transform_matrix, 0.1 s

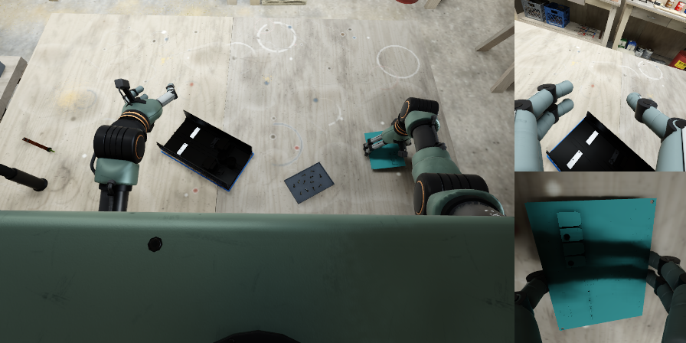R 510 -447 24, 1 -7 -100, -5 100 -7, 100, tips 0 -59 146, 12 58 147, -12 58 147. L 535 269 299, 89 3 -45, 12 -98 18, 62, tips 0 40 145, 12 -39 147, -12 -39 146. Base. Camera 109 0 830, 36 0 -93, 1 -100 0
right matrix: -0.998 -0.055 0.008 0.510 -0.055 0.996 -0.068 -0.447 -0.004 -0.069 -0.998 0.024; gripper: 0.100; thumb: 0.000 -0.059 0.146; index: 0.012 0.058 0.147; middle: -0.012 0.058 0.147
left matrix: 0.431 0.118 0.895 0.535 0.210 -0.977 0.027 0.269 0.878 0.176 -0.446 0.299; gripper: 0.062; thumb: 0.000 0.040 0.145; index: 0.012 -0.039 0.147; middle: -0.012 -0.039 0.146
base: 0.000 0.000 0.000

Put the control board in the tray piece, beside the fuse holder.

right matrix: -0.998 -0.054 0.008 0.511 -0.055 0.996 -0.071 -0.447 -0.004 -0.071 -0.997 0.039; gripper: 0.085; thumb: 0.000 -0.045 0.148; index: 0.012 0.043 0.147; middle: -0.012 0.043 0.148
left matrix: 0.430 0.117 0.895 0.535 0.209 -0.977 0.028 0.269 0.878 0.175 -0.445 0.299; thumb: 0.000 0.040 0.146; middle: -0.012 -0.040 0.146
